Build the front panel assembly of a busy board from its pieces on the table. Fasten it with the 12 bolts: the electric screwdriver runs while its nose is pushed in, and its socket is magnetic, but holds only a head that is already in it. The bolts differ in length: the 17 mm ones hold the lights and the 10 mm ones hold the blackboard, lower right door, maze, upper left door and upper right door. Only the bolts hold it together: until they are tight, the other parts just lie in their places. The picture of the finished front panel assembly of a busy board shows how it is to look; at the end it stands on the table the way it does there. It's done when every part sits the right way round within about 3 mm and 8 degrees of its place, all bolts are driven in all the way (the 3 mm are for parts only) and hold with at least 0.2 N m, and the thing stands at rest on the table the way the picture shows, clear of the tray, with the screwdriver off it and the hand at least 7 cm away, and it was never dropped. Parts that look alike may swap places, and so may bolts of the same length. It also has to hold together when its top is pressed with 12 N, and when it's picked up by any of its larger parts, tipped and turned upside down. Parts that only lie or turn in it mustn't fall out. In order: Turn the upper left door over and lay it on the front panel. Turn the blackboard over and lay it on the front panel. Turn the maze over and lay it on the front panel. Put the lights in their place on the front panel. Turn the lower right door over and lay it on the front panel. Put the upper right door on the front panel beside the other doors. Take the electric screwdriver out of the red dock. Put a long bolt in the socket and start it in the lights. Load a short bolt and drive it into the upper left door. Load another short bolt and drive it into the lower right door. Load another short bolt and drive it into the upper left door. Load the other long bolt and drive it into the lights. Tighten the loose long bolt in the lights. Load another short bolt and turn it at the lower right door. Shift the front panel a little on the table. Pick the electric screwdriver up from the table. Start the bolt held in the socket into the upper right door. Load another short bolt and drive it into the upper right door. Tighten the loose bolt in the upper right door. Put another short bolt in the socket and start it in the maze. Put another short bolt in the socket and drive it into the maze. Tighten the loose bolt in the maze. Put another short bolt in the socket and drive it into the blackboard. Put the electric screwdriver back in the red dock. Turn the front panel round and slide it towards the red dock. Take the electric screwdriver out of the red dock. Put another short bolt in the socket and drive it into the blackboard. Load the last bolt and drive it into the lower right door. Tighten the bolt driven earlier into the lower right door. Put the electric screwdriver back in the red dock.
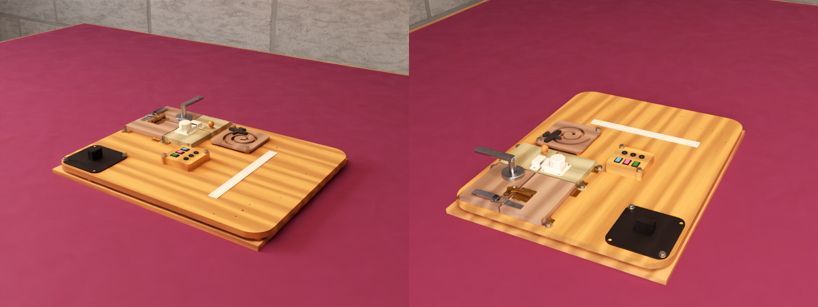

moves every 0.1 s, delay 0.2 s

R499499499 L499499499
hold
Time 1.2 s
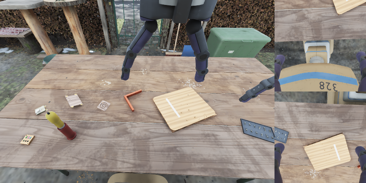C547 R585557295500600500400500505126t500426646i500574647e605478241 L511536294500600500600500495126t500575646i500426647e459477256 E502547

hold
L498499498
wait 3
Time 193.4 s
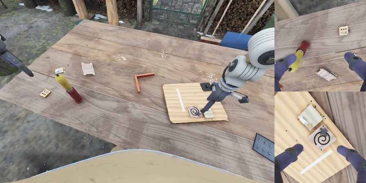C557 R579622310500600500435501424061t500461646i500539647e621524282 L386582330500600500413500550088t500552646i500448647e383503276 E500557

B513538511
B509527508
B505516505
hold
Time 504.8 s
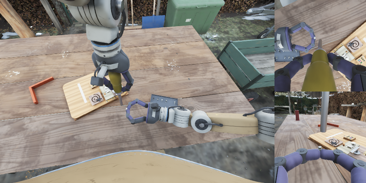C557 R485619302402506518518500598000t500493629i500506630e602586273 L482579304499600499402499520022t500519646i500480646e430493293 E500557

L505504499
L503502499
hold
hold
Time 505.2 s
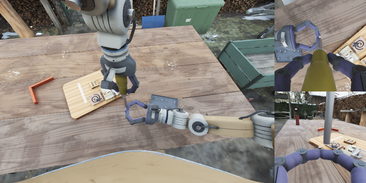C557 R485619302402500519519500598000t500493629i500506630e600589271 L486582304499600499402499520022t500519646i500480646e435496294 E500557

hold
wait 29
L499499497500495500500
L499499495500489500500
L499499494500485500500
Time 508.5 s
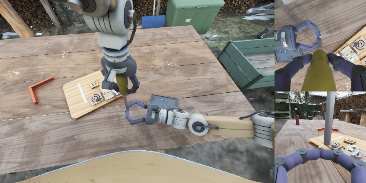C557 R485619302402500519519500598000t500493629i500506630e600589271 L486582304499600499402499520022t500519646i500480646e435496294 E500557

L498499494500484500500
L498500495500484500500
L499500496500484500500e499501501
R499498499 L499499497500484500500e500498499
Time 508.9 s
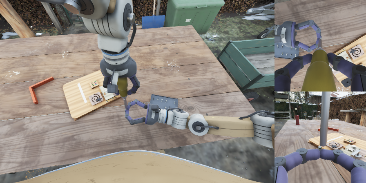C557 R485619302402500519519500598000t500493629i500506630e600589271 L486582302499600499400499500022t500519646i500480646e435497295 E500557

L499499498500484500500e500495497
L500499498500484500500
L500499498500484500500
L499498498500489499500
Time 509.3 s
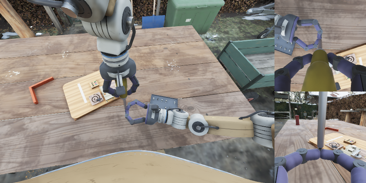C557 R485619302402500519519500598000t500493629i500506630e600589271 L486583302499600499403499476022t500519646i500480646e434497294 E500557

hold
L498499498
L498499498500500500500
L498499499
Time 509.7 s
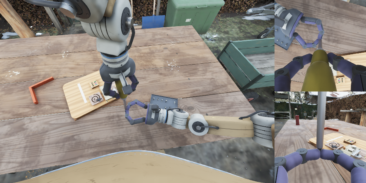C557 R485619302402500519519500598000t500493629i500506630e600589271 L486583301500600499408499460022t500519646i500480646e434497295 E500557

L499499500
L500499500
hold
L501499499e503498498
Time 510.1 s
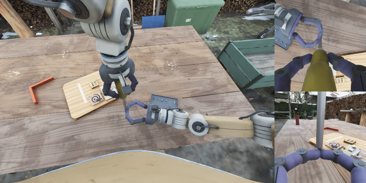C557 R485619302402500519519500598000t500493629i500506630e600589271 L485583301500600498408499460022t500519646i500480646e434497295 E500557

L501499498
L500499497
L498499497
hold
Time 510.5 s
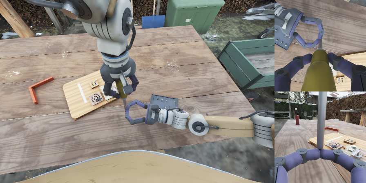C557 R485619302402500519519500598000t500493629i500506630e600589271 L486583301500600498408499460022t500519646i500480646e435496294 E500557

L498499499
L499499500
hold
hold
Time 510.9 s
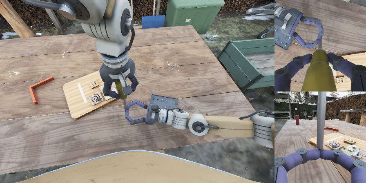C557 R485619302402500519519500598000t500493629i500506630e600589271 L486583301500600499408499460022t500519646i500480646e434496294 E500557

L500499499
hold
hold
hold
